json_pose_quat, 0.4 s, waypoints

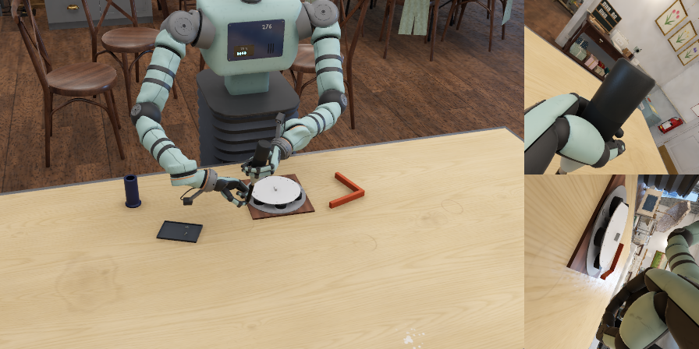R 565 -151 83, 66 56 -50, -64 77 0, 0, tips 15 33 90, 16 44 92, 6 36 59. L 587 -166 219, 3 -100 -4, -96 -4 26, 0, tips 12 -36 102, 19 -49 103, 4 -42 103. Base. Camera 1899 -515 1050, -81 24 -53, 28 96 2
{"right": {"position": [0.565, -0.151, 0.083], "rotation": [0.468, -0.295, 0.815, 0.172], "gripper": 0.000, "thumb": [0.015, 0.033, 0.090], "index": [0.016, 0.044, 0.092], "middle": [0.006, 0.036, 0.059]}, "left": {"position": [0.587, -0.166, 0.219], "rotation": [0.546, 0.579, -0.427, 0.429], "gripper": 0.000, "thumb": [0.012, -0.036, 0.102], "index": [0.019, -0.049, 0.103], "middle": [0.004, -0.042, 0.103]}, "base": [0.000, 0.000, 0.000]}

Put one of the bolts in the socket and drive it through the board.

{"right": {"position": [0.566, -0.150, 0.084], "rotation": [0.467, -0.293, 0.816, 0.172], "thumb": [0.015, 0.034, 0.091], "index": [0.016, 0.042, 0.091], "middle": [0.005, 0.036, 0.059]}, "left": {"position": [0.587, -0.165, 0.219], "rotation": [0.543, 0.581, -0.430, 0.428], "thumb": [0.013, -0.046, 0.099], "index": [0.019, -0.046, 0.102], "middle": [0.004, -0.039, 0.102]}}
